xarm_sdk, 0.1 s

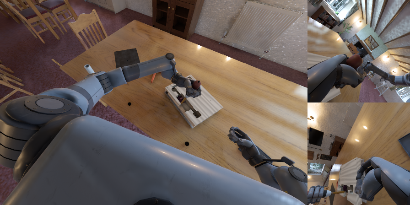R 360 -286 121, 35 94 1, 77 -29 -56, 0, tips 18 39 107, 24 50 109, 6 43 72, -13 41 64. L 408 -71 227, -91 -42 0, -42 90 7, 0, tips 38 -59 105, 24 -37 70, 6 -36 69, -12 -33 63. Base. Head 21 62. Camera 110 23 648, 44 17 -88, 36 -93 0
right.set_servo_cartesian([360.3, -286.0, 120.9, -89.2, -55.6, -21.4])
right.set_gripper_position(0)
right.move_thumb(17.6, 39.2, 107.4)
right.move_index(24.2, 50.0, 108.7)
right.move_middle(5.6, 43.5, 72.4)
right.move_ring(-13.2, 40.6, 64.2)
left.set_servo_cartesian([408.0, -71.4, 226.9, 88.3, -86.2, -63.3])
left.set_gripper_position(0)
left.move_thumb(38.3, -59.1, 104.7)
left.move_index(24.1, -36.8, 69.7)
left.move_middle(5.6, -35.8, 69.0)
left.move_ring(-12.5, -32.6, 63.3)
base.move(0.0, 0.0, 0.0)
head.move(21.0, 62.2)

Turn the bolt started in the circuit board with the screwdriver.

right.set_servo_cartesian([360.0, -286.0, 120.9, -89.1, -55.6, -21.4])
right.move_thumb(17.8, 39.6, 107.2)
right.move_index(24.2, 49.6, 108.4)
right.move_middle(5.6, 43.5, 71.8)
right.move_ring(-13.2, 40.6, 64.3)
left.set_servo_cartesian([402.9, -79.2, 225.5, 104.0, -81.5, -86.2])
left.move_thumb(37.2, -62.4, 103.2)
left.move_index(22.1, -43.7, 56.6)
left.move_middle(8.6, -46.9, 60.1)
left.move_ring(-10.5, -43.6, 52.2)
base.move(0.0, 0.1, 0.0)
